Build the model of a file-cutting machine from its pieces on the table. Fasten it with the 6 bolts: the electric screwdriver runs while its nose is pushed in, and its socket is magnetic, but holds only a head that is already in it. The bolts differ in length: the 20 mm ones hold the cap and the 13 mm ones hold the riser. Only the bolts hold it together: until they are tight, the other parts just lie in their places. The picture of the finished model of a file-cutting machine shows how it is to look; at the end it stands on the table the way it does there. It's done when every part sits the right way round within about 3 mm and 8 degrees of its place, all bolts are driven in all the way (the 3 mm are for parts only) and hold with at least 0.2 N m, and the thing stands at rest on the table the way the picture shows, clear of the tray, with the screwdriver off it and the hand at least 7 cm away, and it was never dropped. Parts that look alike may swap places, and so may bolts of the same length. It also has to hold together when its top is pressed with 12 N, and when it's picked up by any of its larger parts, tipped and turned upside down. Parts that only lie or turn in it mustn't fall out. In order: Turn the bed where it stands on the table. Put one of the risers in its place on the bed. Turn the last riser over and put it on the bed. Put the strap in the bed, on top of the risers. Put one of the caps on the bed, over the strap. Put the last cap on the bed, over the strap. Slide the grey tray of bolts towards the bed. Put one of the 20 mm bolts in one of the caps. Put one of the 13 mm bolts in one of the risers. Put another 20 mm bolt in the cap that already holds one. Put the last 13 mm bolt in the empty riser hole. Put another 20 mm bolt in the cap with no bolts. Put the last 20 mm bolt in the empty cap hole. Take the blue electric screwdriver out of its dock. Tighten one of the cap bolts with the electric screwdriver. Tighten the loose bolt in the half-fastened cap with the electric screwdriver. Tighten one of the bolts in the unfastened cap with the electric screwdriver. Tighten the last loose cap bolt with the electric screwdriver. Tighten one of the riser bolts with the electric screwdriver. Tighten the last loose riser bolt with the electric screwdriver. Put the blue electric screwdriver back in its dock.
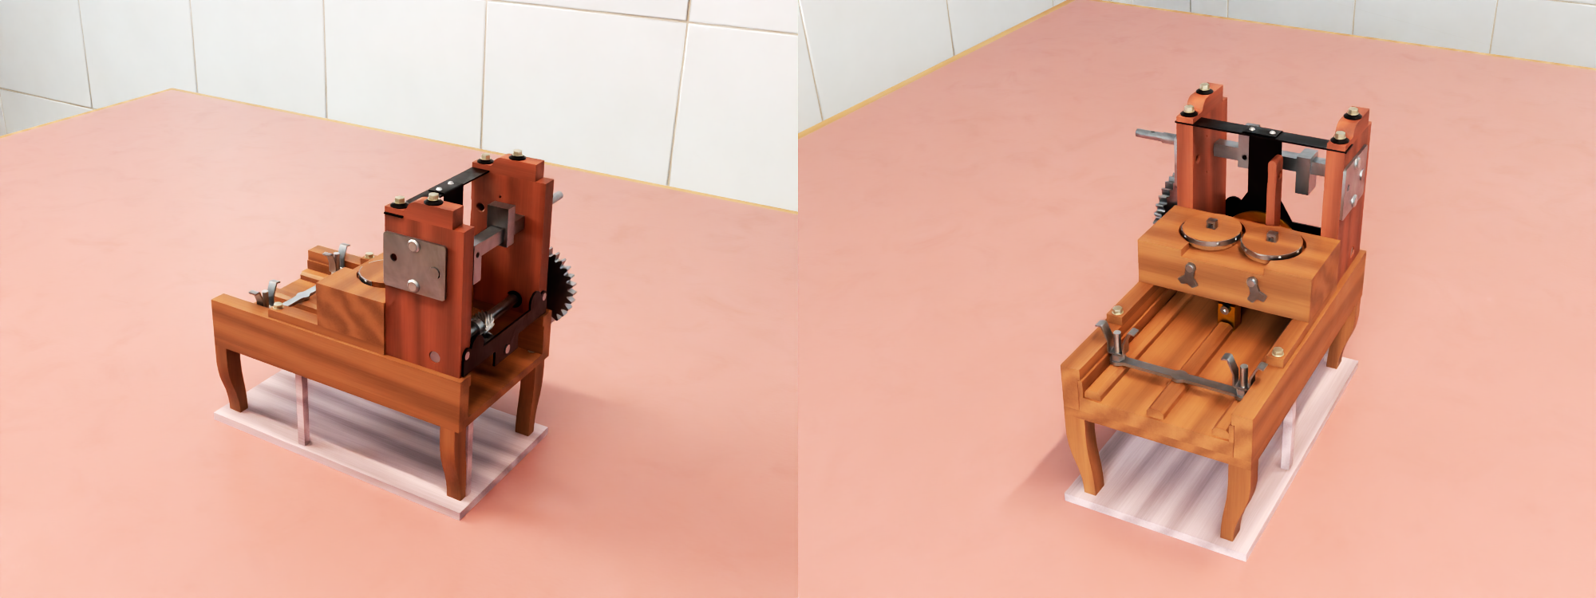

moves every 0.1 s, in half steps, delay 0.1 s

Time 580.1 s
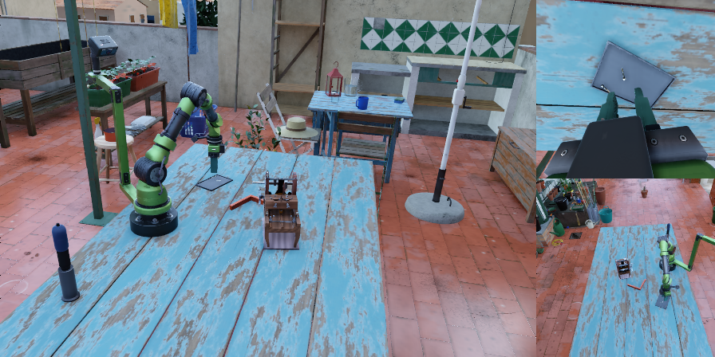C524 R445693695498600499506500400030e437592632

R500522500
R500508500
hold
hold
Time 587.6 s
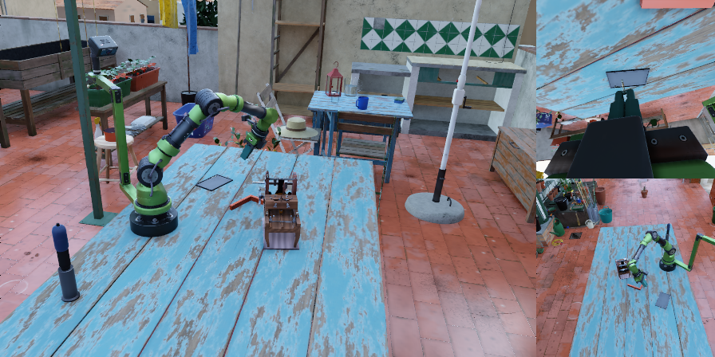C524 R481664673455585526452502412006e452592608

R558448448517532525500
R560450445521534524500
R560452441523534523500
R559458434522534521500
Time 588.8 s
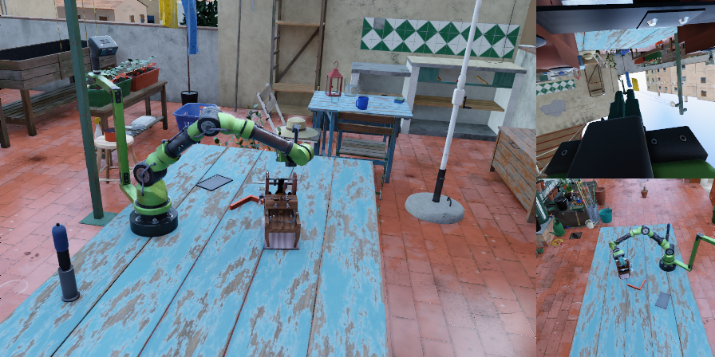C524 R517641626475529592404502474006e458598575

R543498411528530504500e515524483
R539500417520524502500e518528486
R532504431513514501500e523534488
R524510449507506501500
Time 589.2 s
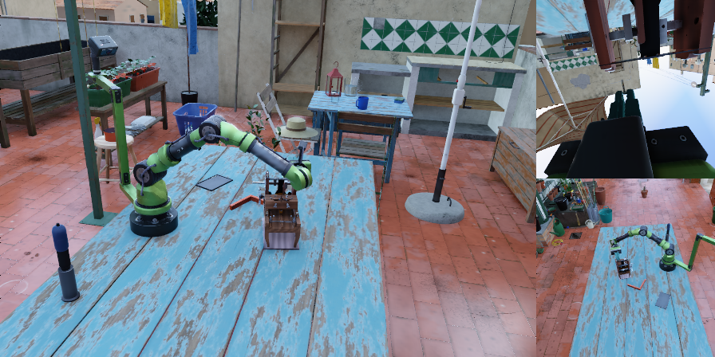C524 R526641606495511599400503495006e460603571

R515518474e517526495
R505520491
hold
R499504498
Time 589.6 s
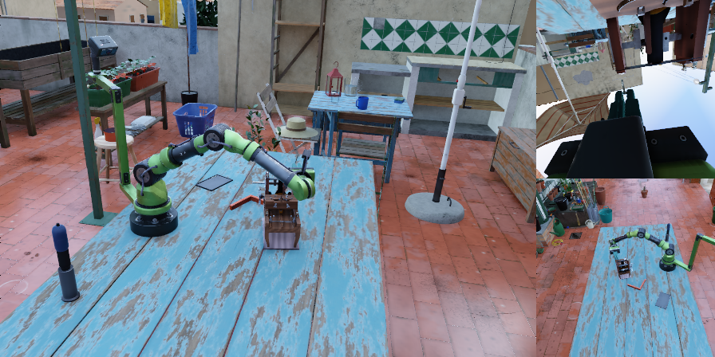C524 R529645601496509600400502496006e464609570

hold
hold
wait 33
R501500502
R499500503502502499500
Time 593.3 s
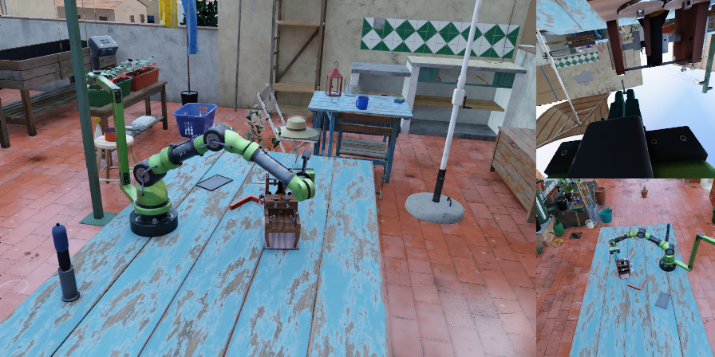C524 R529645601496509600400502496006e464609569

R498502501
R498502501502502499500
R500502500502502499500
R500502500
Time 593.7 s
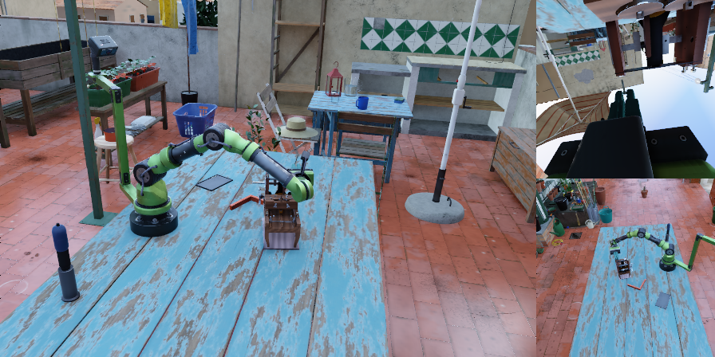C524 R528645601498507600400503498006e464609570

R500502500500502500500
hold
hold
hold
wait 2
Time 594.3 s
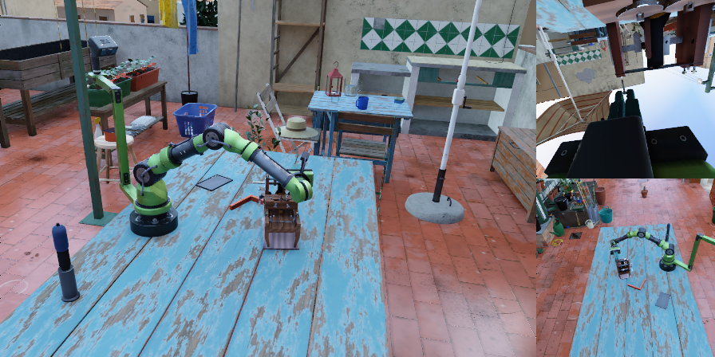C524 R529645601499507600400503499006e464608570

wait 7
R500500500500498500500
R500502500497496503500
R501502502496496506500
R501502502497496503500
hold
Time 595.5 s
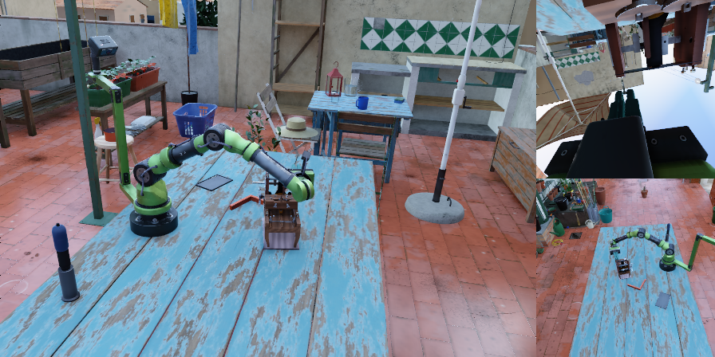C524 R529646601496509600400501496006e464609570

R500504500
R500506500
R500506500
R500504500
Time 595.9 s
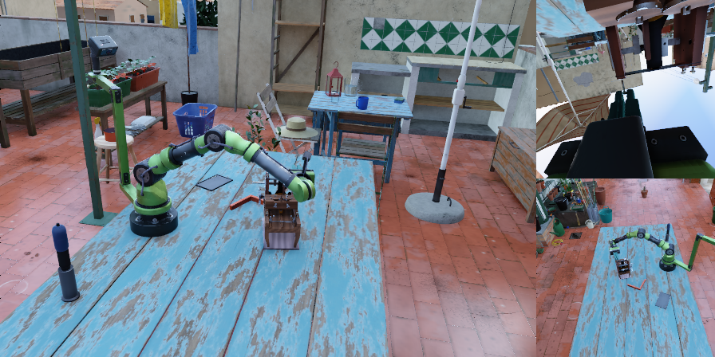C524 R529646601495509599400501495006e465610570

hold
hold
R500502500499498503500
hold
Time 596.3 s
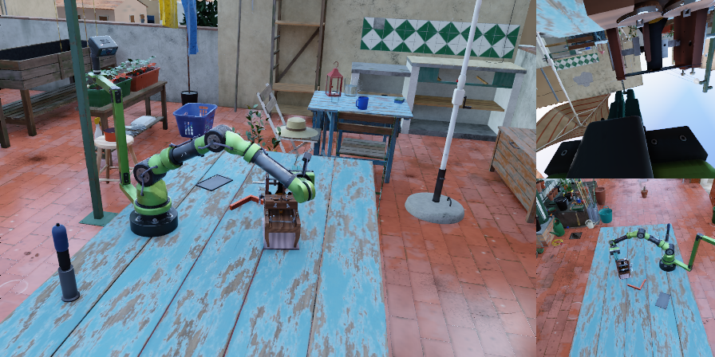C524 R529647601496509599400501495006e465610570

R498502501500500500500
hold
hold
hold
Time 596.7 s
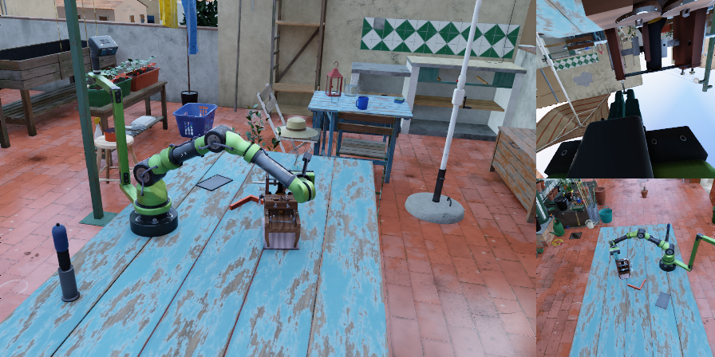C524 R529647601495509599400500495006e465610570

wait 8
R500506500
R500512500
R500516500
R500520500
R500500500498500501500
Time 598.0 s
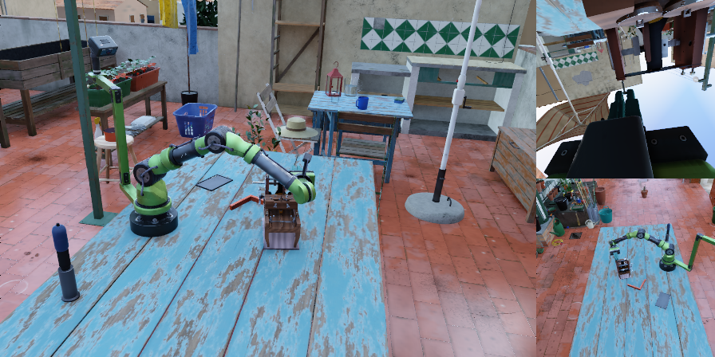C524 R529647601495507600400500495006e465611569

hold
hold
hold
hold
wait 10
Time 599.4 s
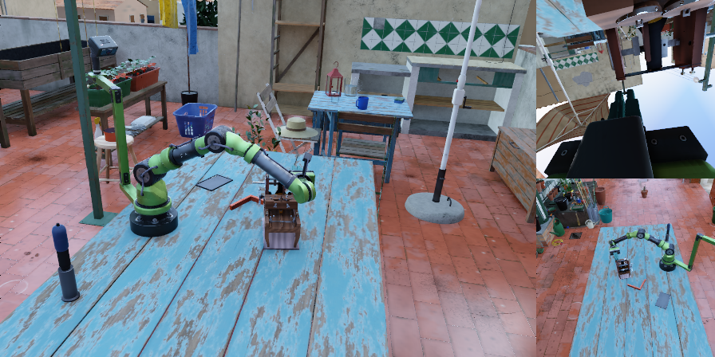C524 R529647601495508600400500495006e465611569

hold
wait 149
R500500500497500499500
R500498500
hold
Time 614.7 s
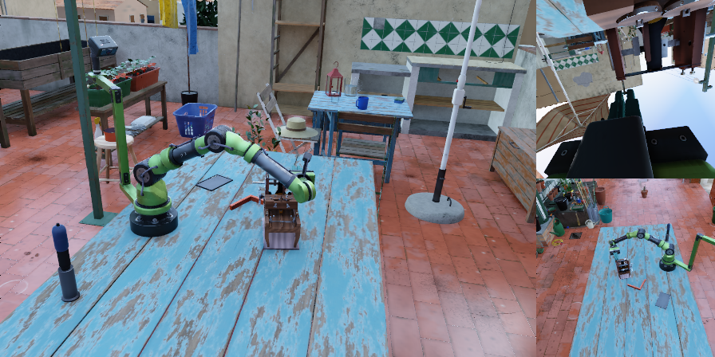C524 R529647601495509599400500495006e465611570

R500498500
hold
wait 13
R499500498499502498500
R499500498501502497500
